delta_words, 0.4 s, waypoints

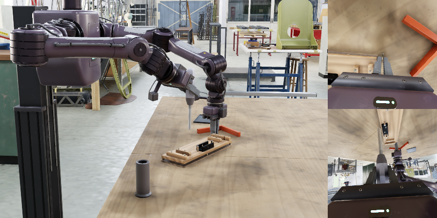R 92 251 1357, 60 54 59, -70 0 72, 29. L 203 478 1629, -1 100 0, 63 0 77, 6. Base. Camera 1265, 0 22 97, 100 0 0

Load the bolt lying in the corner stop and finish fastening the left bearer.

R up 1 tipaway 0 close 29 L down 16 tipaway 0 open 2 B500500500
